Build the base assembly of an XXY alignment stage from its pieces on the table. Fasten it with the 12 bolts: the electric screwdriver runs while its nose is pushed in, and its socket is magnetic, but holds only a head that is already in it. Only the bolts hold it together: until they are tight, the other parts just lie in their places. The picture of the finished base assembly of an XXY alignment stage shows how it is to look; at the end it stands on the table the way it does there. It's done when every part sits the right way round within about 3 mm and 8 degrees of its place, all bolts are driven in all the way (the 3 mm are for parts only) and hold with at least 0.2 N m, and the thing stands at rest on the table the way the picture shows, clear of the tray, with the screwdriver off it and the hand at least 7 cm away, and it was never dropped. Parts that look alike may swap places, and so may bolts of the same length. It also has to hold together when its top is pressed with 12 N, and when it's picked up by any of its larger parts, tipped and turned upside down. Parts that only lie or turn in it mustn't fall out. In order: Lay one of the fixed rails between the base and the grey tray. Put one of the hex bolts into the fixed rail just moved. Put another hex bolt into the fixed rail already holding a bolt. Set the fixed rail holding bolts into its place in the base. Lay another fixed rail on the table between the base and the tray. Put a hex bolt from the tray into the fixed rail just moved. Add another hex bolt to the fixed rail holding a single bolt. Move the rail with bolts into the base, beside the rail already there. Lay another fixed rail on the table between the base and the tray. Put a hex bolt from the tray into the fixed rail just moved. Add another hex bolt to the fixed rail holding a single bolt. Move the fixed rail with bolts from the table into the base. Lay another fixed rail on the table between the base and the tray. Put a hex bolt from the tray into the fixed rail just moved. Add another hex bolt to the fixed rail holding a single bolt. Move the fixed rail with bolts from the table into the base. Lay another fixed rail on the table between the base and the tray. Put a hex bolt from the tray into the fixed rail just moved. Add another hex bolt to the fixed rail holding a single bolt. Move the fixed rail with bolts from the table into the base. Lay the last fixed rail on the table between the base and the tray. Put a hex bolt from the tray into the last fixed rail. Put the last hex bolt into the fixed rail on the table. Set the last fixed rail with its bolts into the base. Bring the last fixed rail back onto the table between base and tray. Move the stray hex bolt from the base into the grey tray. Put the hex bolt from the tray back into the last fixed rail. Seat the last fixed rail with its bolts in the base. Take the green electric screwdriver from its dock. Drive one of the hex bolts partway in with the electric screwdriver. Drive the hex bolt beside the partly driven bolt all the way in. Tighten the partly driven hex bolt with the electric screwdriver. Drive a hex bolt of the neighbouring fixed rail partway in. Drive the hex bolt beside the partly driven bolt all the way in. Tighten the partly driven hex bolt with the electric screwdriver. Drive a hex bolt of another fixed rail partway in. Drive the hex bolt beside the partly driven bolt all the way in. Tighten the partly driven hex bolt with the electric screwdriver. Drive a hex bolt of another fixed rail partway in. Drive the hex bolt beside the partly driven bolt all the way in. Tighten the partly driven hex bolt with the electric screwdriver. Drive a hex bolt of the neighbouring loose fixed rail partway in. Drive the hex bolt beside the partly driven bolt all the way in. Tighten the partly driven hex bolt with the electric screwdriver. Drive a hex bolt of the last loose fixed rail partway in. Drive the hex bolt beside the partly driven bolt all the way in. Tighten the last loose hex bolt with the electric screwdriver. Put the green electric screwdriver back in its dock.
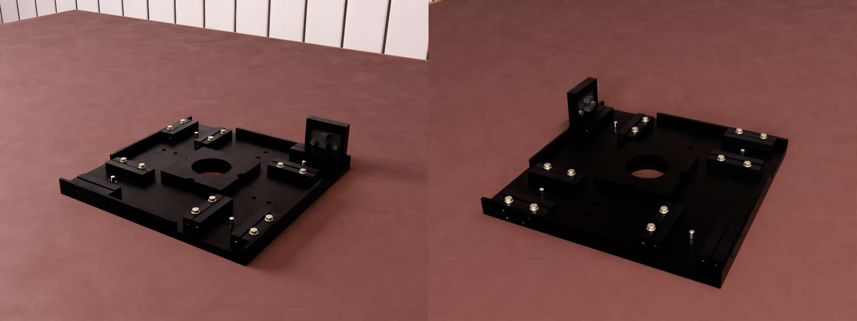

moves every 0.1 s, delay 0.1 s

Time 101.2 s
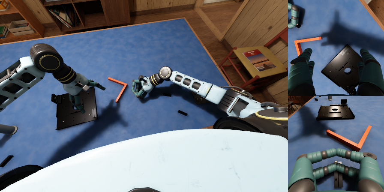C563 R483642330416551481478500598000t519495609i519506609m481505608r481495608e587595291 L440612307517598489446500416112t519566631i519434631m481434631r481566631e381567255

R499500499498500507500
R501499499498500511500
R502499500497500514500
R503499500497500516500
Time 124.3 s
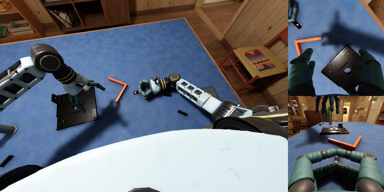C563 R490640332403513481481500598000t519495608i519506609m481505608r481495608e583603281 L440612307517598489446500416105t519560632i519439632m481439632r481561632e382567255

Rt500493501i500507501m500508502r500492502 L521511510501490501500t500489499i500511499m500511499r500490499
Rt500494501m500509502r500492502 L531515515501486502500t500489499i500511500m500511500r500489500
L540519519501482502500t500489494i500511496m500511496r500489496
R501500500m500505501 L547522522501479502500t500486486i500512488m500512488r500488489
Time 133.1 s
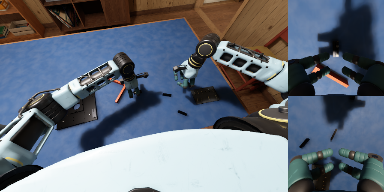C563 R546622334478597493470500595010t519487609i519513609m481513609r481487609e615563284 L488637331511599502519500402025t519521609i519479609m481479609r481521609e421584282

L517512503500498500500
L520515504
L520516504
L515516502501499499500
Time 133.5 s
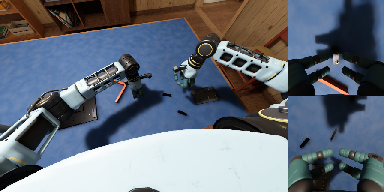C563 R547622334478597493470500595010t519487609i519513609m481513609r481487609e615564284 L494641332511599502520500402025t519521609i519479609m481479609r481521609e427585283

L509515501e511501501
L504513500
L502510500
L501507500
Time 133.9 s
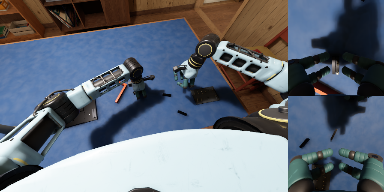C563 R546622334478597493470500595010t519487609i519513609m481513609r481487609e615564284 L496646333511599503521500402025t519521609i519479609m481479609r481521609e430586283

L500505499500500500500
hold
L499501499
hold
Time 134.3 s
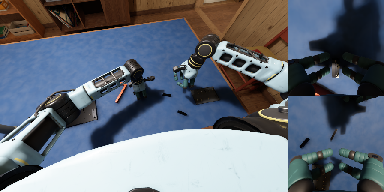C563 R546623334478597493470500595010t519487609i519513609m481513609r481487609e615564284 L496648333511599503521500402025t519521609i519479609m481479609r481521609e430586283

Lt500495500i500505500m500505500r500495500
hold
Lt500495500i500505500m500505500r500495500
Lt500495500i500505500m500505500r500495500
Lt500495500i500505500m500505500r500495500
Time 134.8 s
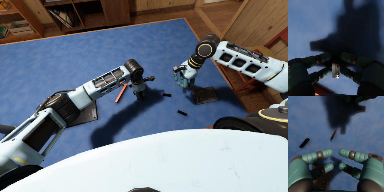C563 R546623334478597493470500595010t519487609i519513609m481513609r481487609e615564284 L496648333511599503521500402015t519516609i519484609m481484609r481516609e430586283

Lt500495500i500505500m500505500r500495500
Lt500495500i500505500m500503500r500495500
Lt500495500i500505500m500499500r500501500
Lt500495500i500505500m500499500
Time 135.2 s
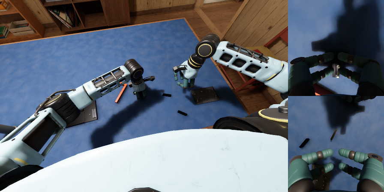C563 R546623334478597493470500595010t519487609i519513609m481513609r481487609e615564285 L496647333511599503521500402004t519509609i519490609m481488609r481512609e430586283

Lt500496500i500505500r500502500
Lt500499499i500502499m500504499r500496499
Lt500499498i500503497m500506498r500494498
Lt500498497i500504496m500506497r500493497
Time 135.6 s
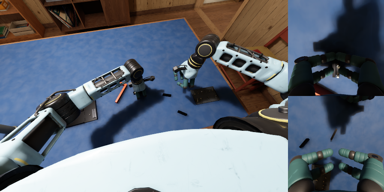C563 R546623334478597493470500595010t519487609i519513609m481513609r481487609e615564285 L496647333511599503521500402000t519506609i519493610m481488609r481512609e430586283

Lm500506497
Lt500497498i500504497m500507496r500493496
Li500505497
Lt500497498i500505496m500508495r500492495
Lt500496498i500506496m500509495r500491495
Lm500509494
Lt500496497i500507495m500510494r500490494
Lt500496497m500511493
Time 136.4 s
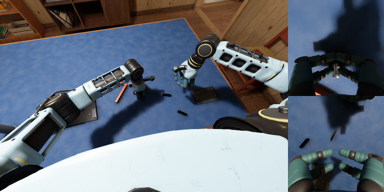C563 R546623334478597493470500595010t519487609i519513609m481513609r481487609e615564285 L496647333511599503521500402000t519505608i519494608m481488609r481512609e430586283

Li500508494r500489493
Lt500495496m500512492r500488492
Li500509493
Lt500494496m500513491r500487491
L499500499t500494496
L499499499
L499496499
L499493499
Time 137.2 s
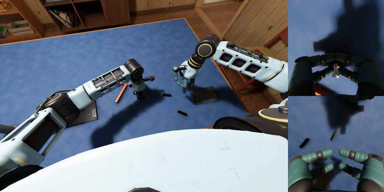C563 R546623334478597493470500595010t519487609i519513609m481513609r481487609e615564285 L496647333511599502521500402000t519505608i519494608m481488610r481512609e430586283

L499488499i500509492m500513490
L498484498
L495480496
L490476494
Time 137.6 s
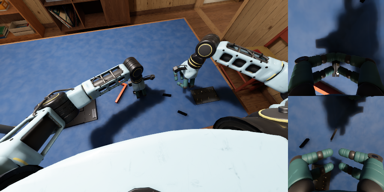C564 R546623334478597493470500595010t519487609i519513609m481513609r481487609e615564284 L496643333511599503521500402000t519505608i519494608m481488610r481512609e429585283

L484474491500499500500
L478475489
L473477486
L469481483
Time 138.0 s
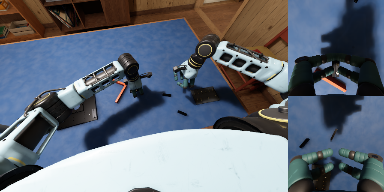C564 R546623334478597493470500595010t519487609i519513609m481513609r481487609e615564284 L490635330512599503522501402000t519505608i519494608m481488610r481511609e422584282

L466485481
L463490479e464497484
L462494478499499500500
L461497477
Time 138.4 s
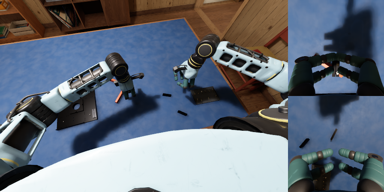C563 R547623334477597493470500595010t519487609i519513609m481513609r481487609e615564284 L481632325512599503522501402000t519505608i519494608m481488610r481511609e414584279

L460499478
L460500478
L461500479
L462500480
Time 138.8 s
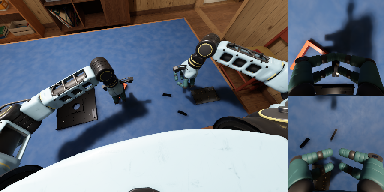C563 R547622334477597493470500595010t519487609i519513609m481513609r481487609e615564284 L469631319512599503523500403000t519505608i519494608m481488610r481511609e403583272

L463500480500499501500
L464500480
L464501480
L465501480
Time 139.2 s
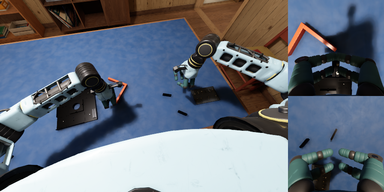C563 R547622334478597493470500595010t519487609i519513609m481513609r481487609e615564285 L458631313511599504524501403000t519505608i519494608m481488610r481511609e393581263

L465499481499499500500
L466498481
L467498482
L468499482e481481474
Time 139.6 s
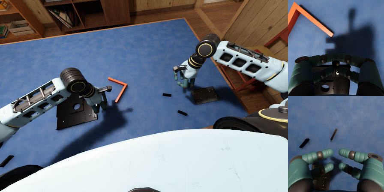C563 R547622334478597493470500595010t519487609i519513609m481513609r481487609e615564285 L446631307512599503524500403000t519505608i519494608m481488610r481511609e384576252

L469500482
L470500482
L470500483
L471500484
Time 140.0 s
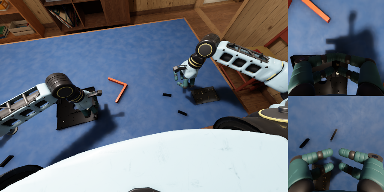C563 R547622334478597493470500595010t519487609i519513609m481513609r481487609e615564285 L436631302511599503524500403000t519505608i519494608m481488610r481511609e379570243

L471500484500499500500
L472500484
L472500484
L472500484
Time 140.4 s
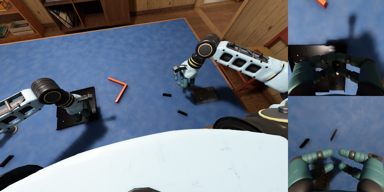C563 R547622334478597493470500595010t519487609i519513609m481513609r481487609e615564285 L427631298512599503525500403000t519505608i519494608m481488610r481511609e375564235

L471500484
L472500485
L472500485
L472501484
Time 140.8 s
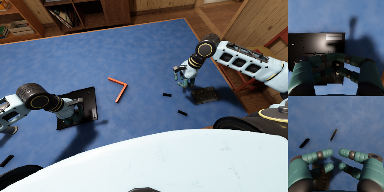C563 R547622334478597493470500595010t519487609i519513609m481513609r481487609e615564285 L419632293512599503525500403000t519505608i519494608m481488610r481511609e373557228

L472501483500499501500
L473503483
L475503485
L477504486
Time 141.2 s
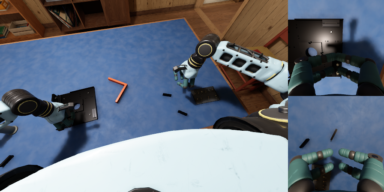C563 R547622334478597493470500595010t519487609i519513609m481513609r481487609e615564285 L410633288511599504526501403000t519505608i519494608m481488610r481511609e373551222

L478505488
L480506489
L482506491
L486505493500499500500
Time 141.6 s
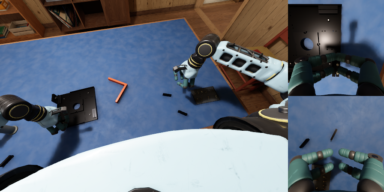C563 R547622334478597493470500595010t519487609i519513609m481513609r481487609e615564285 L404634285511599503526500403000t519505608i519494608m481488610r481511609e373547219

L490504494
L494503496
hold
hold
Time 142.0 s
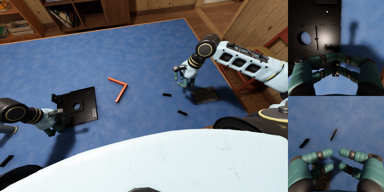C563 R547622334478597493470500595010t519487609i519513609m481513609r481487609e615564285 L401636284511599504527500404000t519505608i519494608m481488610r481511609e373545218

hold
hold
hold
hold
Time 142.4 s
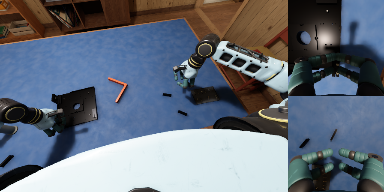C563 R547622334478597493470500595010t519487609i519513609m481513609r481487609e615564285 L401636284511599503527500404000t519505608i519494608m481488610r481511609e373545218

hold
hold
hold
hold
